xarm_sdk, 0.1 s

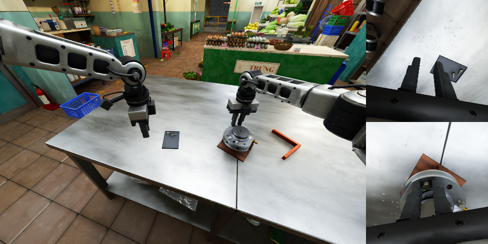R 589 -247 97, -3 0 -100, 6 -100 0, 19. L 459 131 173, 0 0 -100, 98 17 -1, 24. Base. Head 0 40. Camera 125 0 495, 77 0 -64, 0 -100 0
right.set_servo_cartesian([589.2, -247.0, 97.3, -179.9, 1.5, 3.6])
right.set_gripper_position(148)
left.set_servo_cartesian([459.4, 131.0, 172.9, -179.7, 0.2, 100.1])
left.set_gripper_position(184)
base.move(0.0, 0.0, 0.0)
head.move(0.1, 40.0)

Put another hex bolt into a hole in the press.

right.set_servo_cartesian([589.3, -246.5, 113.2, -179.9, 1.5, 3.5])
base.move(0.1, -0.1, 0.0)
